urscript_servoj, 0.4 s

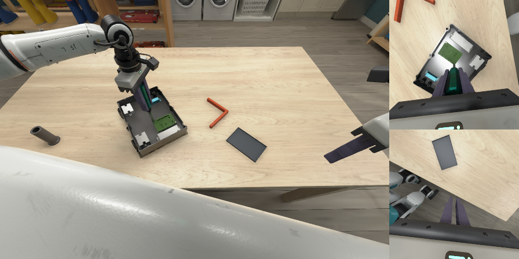R joints 107 70 -102 123 -83 90 17, 370 -300 218, 0 1 -100, 57 -82 -1, 11. L joints 81 55 -86 97 -95 87 -47, 476 297 142, 0 -1 -100, -100 -2 0, 29. Torso joints 379. Base. Camera 137 17 574, 53 13 -84, 24 -97 0
servoj([1.8630, 1.2226, -1.7858, 2.1432, -1.4526, 1.5628, 0.2992]) # right
rq_move(234) # right
servoj([1.4180, 0.9674, -1.5008, 1.7006, -1.6553, 1.5242, -0.8227]) # left
rq_move(197) # left
set_torso([0.379])
set_base([0.000, 0.000, 0.0000])

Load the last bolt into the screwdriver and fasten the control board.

servoj([1.8628, 1.2201, -1.7857, 2.1409, -1.4517, 1.5633, 0.2993]) # right
servoj([1.4088, 0.9642, -1.5050, 1.6926, -1.6613, 1.5143, -0.8273]) # left
rq_move(255) # left
